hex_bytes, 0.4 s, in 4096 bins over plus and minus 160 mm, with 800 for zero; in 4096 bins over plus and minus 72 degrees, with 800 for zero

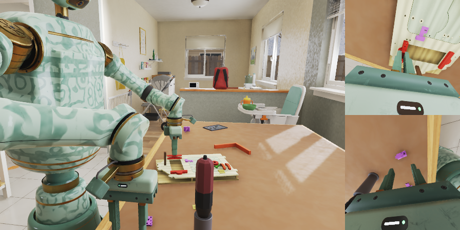R -87 317 403, 0 100 0, -99 0 15, 45. L 9 355 929, 0 100 0, 12 0 -99, 7. Base. Camera 410, 0 20 98, 100 0 0

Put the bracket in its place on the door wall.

7FC80780680080080096F7F780781F8008007F2FF0800800800
